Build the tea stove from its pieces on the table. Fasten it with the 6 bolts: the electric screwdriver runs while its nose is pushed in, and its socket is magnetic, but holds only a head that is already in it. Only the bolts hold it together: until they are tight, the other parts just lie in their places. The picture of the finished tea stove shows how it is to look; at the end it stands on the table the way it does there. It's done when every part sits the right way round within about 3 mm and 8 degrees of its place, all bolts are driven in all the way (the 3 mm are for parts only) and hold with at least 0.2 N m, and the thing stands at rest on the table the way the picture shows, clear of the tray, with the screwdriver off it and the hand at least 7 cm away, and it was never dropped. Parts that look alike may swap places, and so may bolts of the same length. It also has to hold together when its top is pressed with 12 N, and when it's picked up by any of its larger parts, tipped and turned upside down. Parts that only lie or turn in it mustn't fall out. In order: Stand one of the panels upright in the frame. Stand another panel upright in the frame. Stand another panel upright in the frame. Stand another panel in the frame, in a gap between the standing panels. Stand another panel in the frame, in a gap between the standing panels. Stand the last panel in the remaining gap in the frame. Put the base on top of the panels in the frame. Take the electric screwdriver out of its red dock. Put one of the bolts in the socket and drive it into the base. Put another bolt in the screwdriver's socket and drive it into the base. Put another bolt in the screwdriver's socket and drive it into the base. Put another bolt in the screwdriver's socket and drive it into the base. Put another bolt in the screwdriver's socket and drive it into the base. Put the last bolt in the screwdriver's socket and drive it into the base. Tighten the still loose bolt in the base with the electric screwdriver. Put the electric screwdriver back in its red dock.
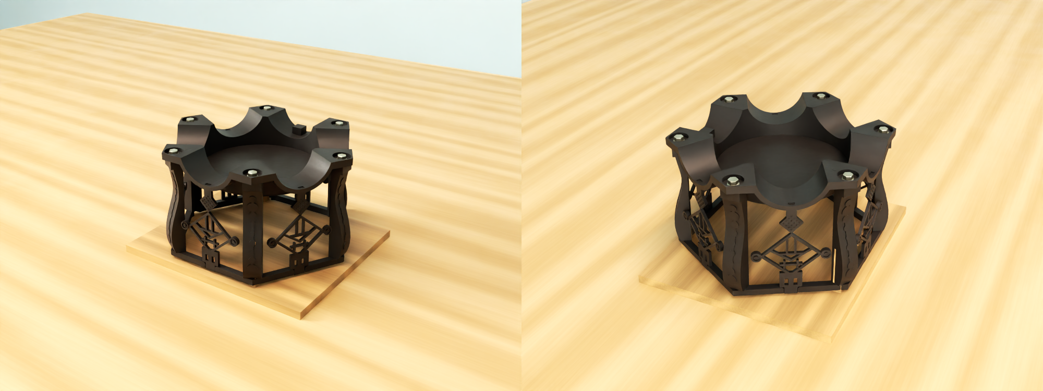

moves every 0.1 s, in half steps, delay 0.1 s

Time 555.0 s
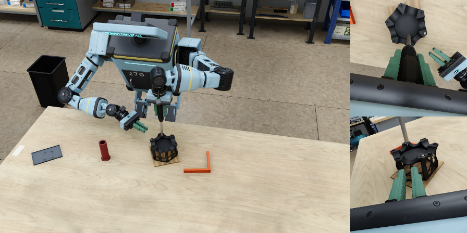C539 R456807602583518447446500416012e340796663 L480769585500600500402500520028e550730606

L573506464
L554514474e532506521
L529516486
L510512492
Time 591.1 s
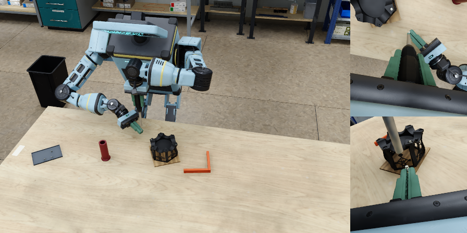C539 R449811603570532437433500426002e337791662 L449767604500600501402500520028e525725599

hold
hold
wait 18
L498504500
L498512500
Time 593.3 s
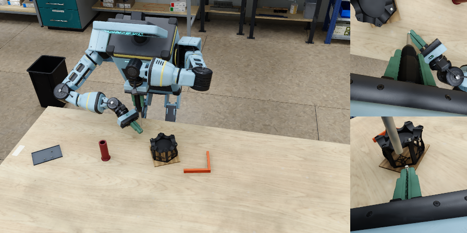C539 R449812603569536437433500426002e336788659 L449767604500600501402500520028e525725599

L498520498
L498526498
L498526498
L498522498
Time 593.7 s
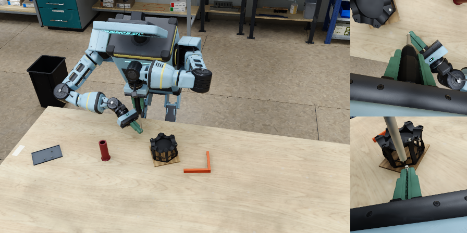C539 R449812603569536437433500426002e336788659 L449771603500600501402500520028e525727599

R500498500 L500516498
L500510498
L500506500
L498504500500492500500
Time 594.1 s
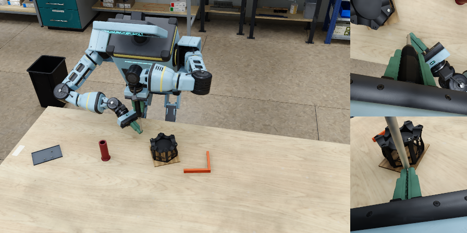C539 R449812603569536437433500426002e337787659 L449775603500600502402500520028e525730598

L498504500500452500500
L498504498498408500500
L500504500498388500500
L502502500498392502500e507486504
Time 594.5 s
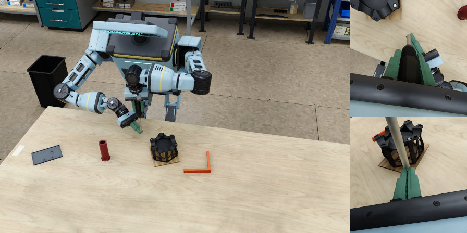C539 R449812603569536437433500426002e337787659 L449775603501600502401501485028e525729598

Re501504504 L502502500500432502500
L500504502500484500500
L499506504500544500500
L499504504500590500500e498510498
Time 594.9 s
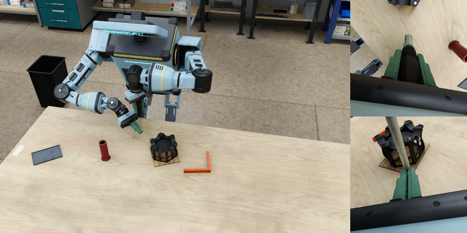C539 R449812603569536438433500426002e337788659 L449775603500600502420501440028e525727599

L498504502500612500500
L498502502500616500500
L498502500502616500500e498514498
L500504498502616500500
